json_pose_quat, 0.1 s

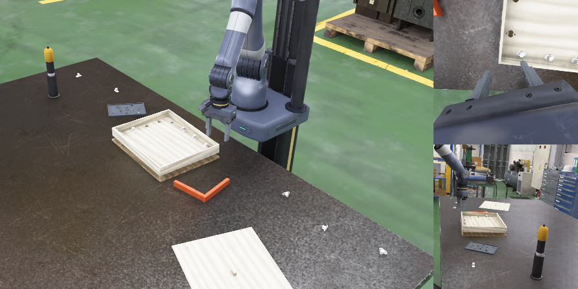R 373 148 87, 0 0 -100, 34 -94 0, 60. Base. Camera 1510 1275 1062, -60 -59 -54, -73 68 5
{"arm": {"position": [0.373, 0.148, 0.087], "rotation": [0.000, 0.985, 0.174, -0.001], "gripper": 0.060}, "base": [0.000, 0.000, 0.000]}

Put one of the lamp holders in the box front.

{"arm": {"position": [0.373, 0.146, 0.088]}, "base": [0.000, 0.008, 0.000]}
